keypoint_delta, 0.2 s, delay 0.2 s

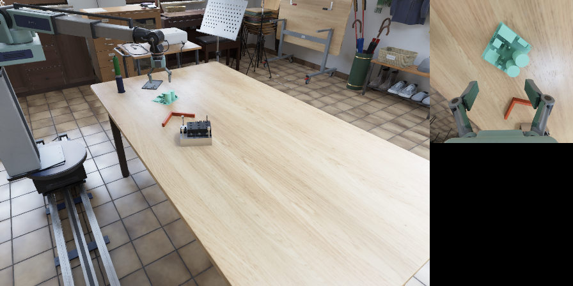R -292 544 1431, 0 100 0, 99 0 14, 88. Base. Camera 1428, 0 55 84, 100 -1 0

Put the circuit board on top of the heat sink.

R514513506512500466490500533 B500500500
